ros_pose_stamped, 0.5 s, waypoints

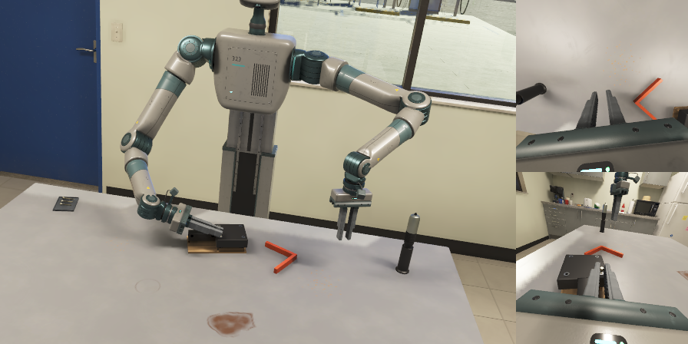R 523 -3 77, -8 96 -26, 100 8 -2, 11. L 538 425 148, 0 0 -100, 38 -92 0, 21. Camera 2166 275 1020, -92 -9 -39, -14 99 10
right_pose: {position: {x: 0.5232, y: -0.0033, z: 0.0771}, orientation: {x: -0.542, y: -0.579, z: -0.408, w: 0.452}}
right_gripper: {position: 0.0105}
left_pose: {position: {x: 0.5384, y: 0.4252, z: 0.1483}, orientation: {x: 0.981, y: 0.196, z: 0.000, w: 0.001}}
left_gripper: {position: 0.0206}

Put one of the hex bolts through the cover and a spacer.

right_pose: {position: {x: 0.5230, y: -0.0035, z: 0.0742}, orientation: {x: -0.543, y: -0.580, z: -0.407, w: 0.451}}
right_gripper: {position: 0.0001}
left_pose: {position: {x: 0.5384, y: 0.4248, z: 0.1484}, orientation: {x: 0.981, y: 0.195, z: 0.000, w: 0.001}}
